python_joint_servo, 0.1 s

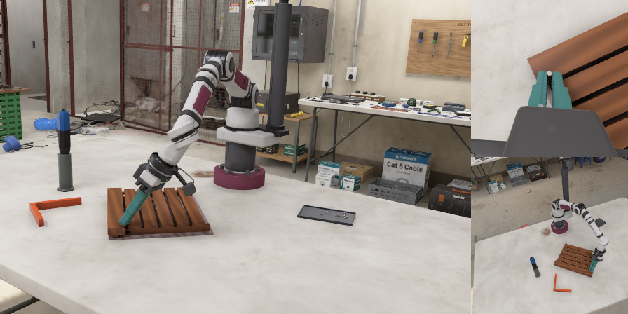R joints -18 63 64 -57 62 100, 559 53 45, 27 -46 -85, -94 -33 -12, 6. Camera 1323 849 468, -81 -53 -24, -56 83 5
arm.servo_j([-0.319, 1.103, 1.123, -0.994, 1.085, 1.738])
arm.gripper.move(0.006)

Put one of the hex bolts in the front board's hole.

arm.gripper.move(0.021)
